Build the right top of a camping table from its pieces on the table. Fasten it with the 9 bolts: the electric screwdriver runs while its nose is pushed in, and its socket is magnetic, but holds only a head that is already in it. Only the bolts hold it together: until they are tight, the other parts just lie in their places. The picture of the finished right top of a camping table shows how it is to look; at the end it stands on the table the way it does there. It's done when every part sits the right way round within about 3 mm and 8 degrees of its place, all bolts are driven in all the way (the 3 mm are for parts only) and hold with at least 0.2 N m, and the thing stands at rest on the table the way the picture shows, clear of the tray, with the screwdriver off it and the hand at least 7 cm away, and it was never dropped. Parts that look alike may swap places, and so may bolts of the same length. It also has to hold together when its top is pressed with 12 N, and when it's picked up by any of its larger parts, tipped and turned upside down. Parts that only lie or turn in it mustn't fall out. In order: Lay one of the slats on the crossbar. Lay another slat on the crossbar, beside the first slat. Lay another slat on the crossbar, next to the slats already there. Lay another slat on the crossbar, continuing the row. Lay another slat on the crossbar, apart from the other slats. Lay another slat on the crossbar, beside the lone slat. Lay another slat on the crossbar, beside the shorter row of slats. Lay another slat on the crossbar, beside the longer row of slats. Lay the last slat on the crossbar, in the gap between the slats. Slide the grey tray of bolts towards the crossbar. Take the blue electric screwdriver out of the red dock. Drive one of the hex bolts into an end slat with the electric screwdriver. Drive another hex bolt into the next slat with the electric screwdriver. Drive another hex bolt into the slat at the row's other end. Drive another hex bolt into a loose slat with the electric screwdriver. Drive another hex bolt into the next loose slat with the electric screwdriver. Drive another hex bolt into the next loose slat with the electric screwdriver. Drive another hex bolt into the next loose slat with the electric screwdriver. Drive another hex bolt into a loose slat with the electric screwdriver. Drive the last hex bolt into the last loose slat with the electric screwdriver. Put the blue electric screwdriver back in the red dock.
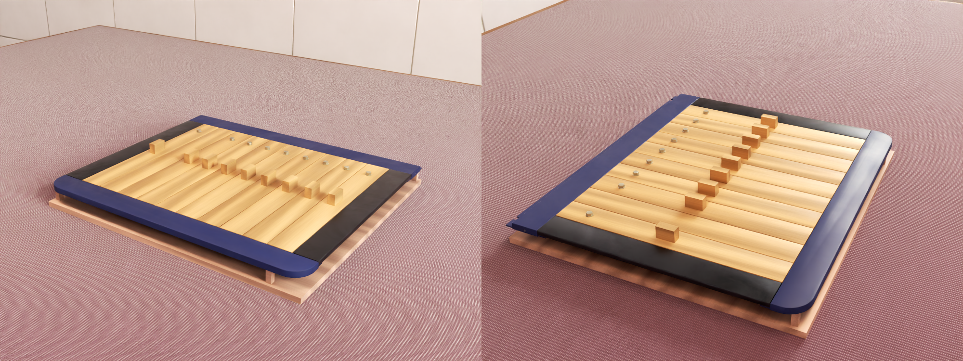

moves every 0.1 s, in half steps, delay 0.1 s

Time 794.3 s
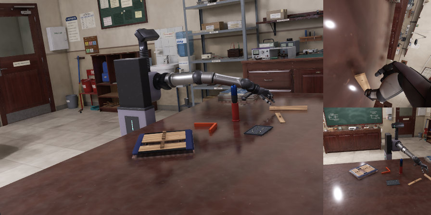C512 R659617772555569452565501576026t512513605i513566605m505537562r492534555e556570801

hold
hold
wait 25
R497506502
R497516502t500501500i500499500
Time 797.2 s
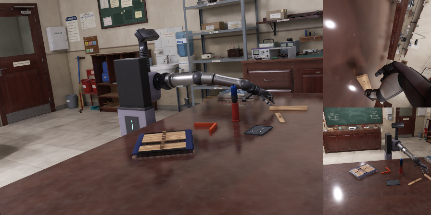C512 R659618772555569452565501576026t512513605i513566605m505537562r492534555e556571801

R497524502500502500500
R497528502t500503500i500498500
R497526502t500504500i500497500
R498522504t500508499i500493499m500500498r500500498
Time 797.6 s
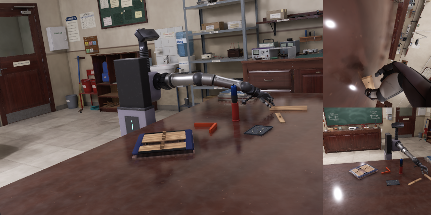C512 R659622772555569452565501576023t513515605i513565605m505537562r492534555e556572801

R499516503t500508499i500493499m500500497
R499508503497500499500t500498500i499500500m500500501r500500501
Ri500503501m500500502
Rt500499501i500500501
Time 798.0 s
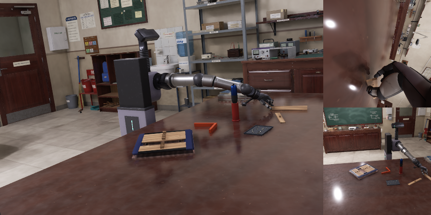C512 R659625772555568452565501576016t513520604i513560605m505537561r492534555e556574802

R497498502500500500500t500504500i500495500
Ri500494500
Rt500506500i500494500
Ri500494500
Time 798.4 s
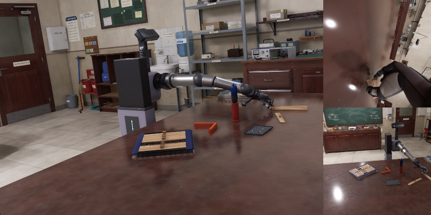C512 R659625772555568452565501576013t513521604i513557606m505537562r492534556e556574802

Rt500504500i500494500
Rt500505500i501493500
R499496503t500505500i501494500
Rt500505500i501493500
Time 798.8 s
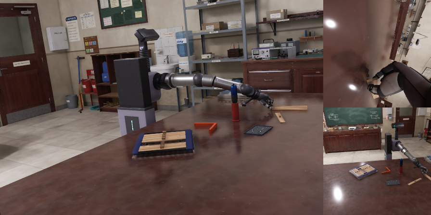C512 R659625772555568452565501576004t513527605i513550606m505537562r492534556e556574802

Rt500505500i501493500
Rt500502499i500495499
Rt501506498i501493497m500500499r500500498
Rt501508497i501494497m500500497
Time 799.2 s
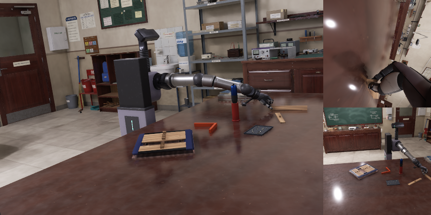C512 R659625772555568452565501576000t513529605i514543605m505537562r492534556e556574802

Rt501512497r500500497
Rt501511497i501495498m500500497
Rm500500497r500500498
Rr500500498
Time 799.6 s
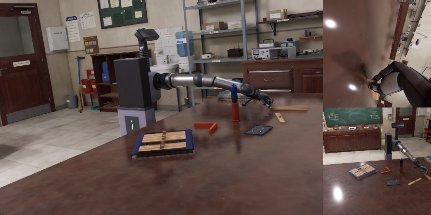C512 R659625772555568452565501576000t512529605i514542605m505537558r492534553e556574802

Rm500500497r500500498
Ri500496498r500500498
Rm500500498r500500498
Rr500501498
hold
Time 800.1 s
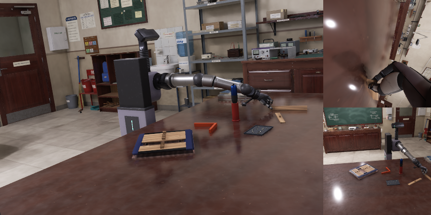C512 R659625772555568452565501576000t512529605i514542605m505537555r492534549e556574802

hold
Rr500501499
hold
R496498505t502511497
R485498511501502502500
R474498519505502504500
R459498533507504508500
R447496544509504508500
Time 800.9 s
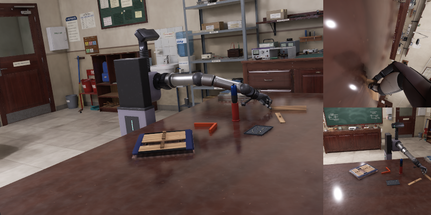C512 R657625773554569452566501575000t512530605i514542605m505537555r492535548e555571800

R439498551510506510500
R434498554511506512500i501496499
R431496553511506512500
R431494553511506512500
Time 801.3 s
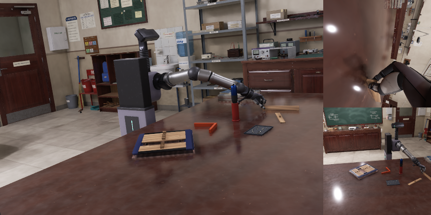C512 R649625780549574454568500573000t512530605i514543605m505537555r492535548e548561796

R431494553513506511500t503510497i501494498
R433494552513506511500
R434494554513506511500
R436496553511506512500i501492497
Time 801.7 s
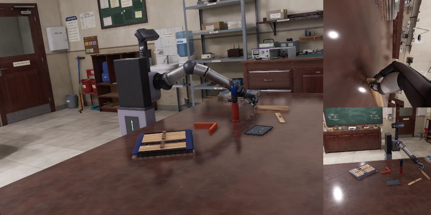C512 R636624790542580458571500571000t513532605i514545606m505537555r492535548e541548795

R434496554512506514500t502508497
R434496554512508514500
R434496554511508512500
R437496550511506512500
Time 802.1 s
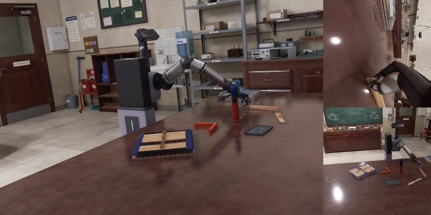C512 R627624797536585462573500568000t513532604i514545606m505537555r492535548e538542797

R444498544510506510500
R455498535509504508500
R470498524
hold
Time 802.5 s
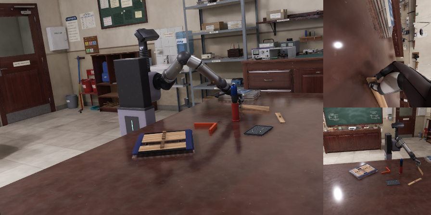C512 R618624805530589466575500566000t514532604i514545606m505537555r492535548e534536799

hold
hold
hold
Rt501508498
hold
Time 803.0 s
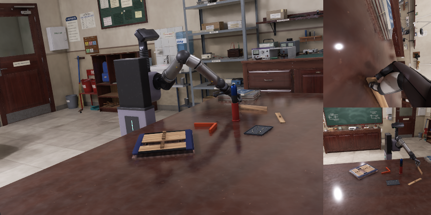C512 R616624806529590467576500565000t514532604i514545606m505537555r492535548e533535800

hold
Rt501507498i501494498
Rt500502499i500498499
Rt500499500i500501500
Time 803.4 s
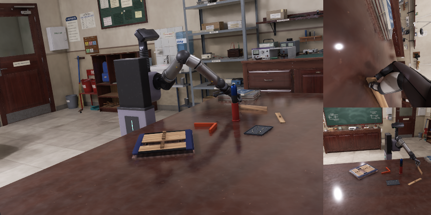C512 R616624806529590467576500565000t513532605i514545606m505537555r492535548e533535800

Rt500498500i500502500
Rt500497500i500503500
Rt500496500i499504500
Rt500489500i499512500m500499502r500499503
